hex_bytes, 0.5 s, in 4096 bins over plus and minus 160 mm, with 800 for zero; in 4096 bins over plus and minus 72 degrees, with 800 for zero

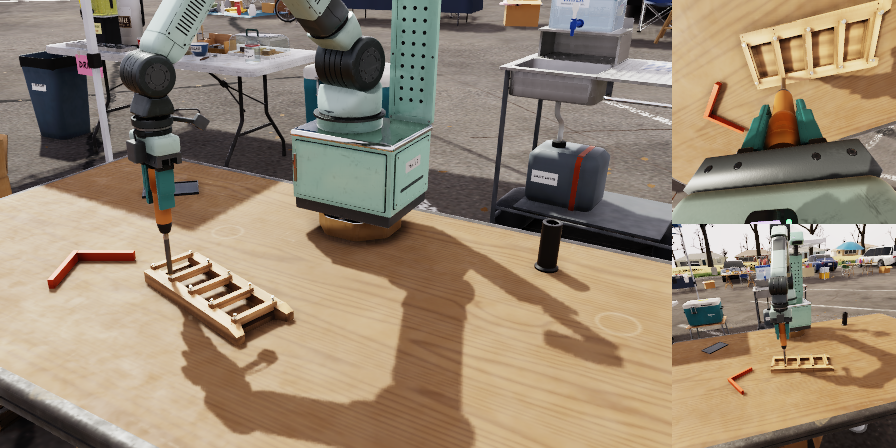R -319 421 1076, -1 100 -2, 69 0 -73, 34. Camera 616, 0 40 92, 100 0 0

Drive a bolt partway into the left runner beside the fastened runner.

81D7E8801800800800FFF
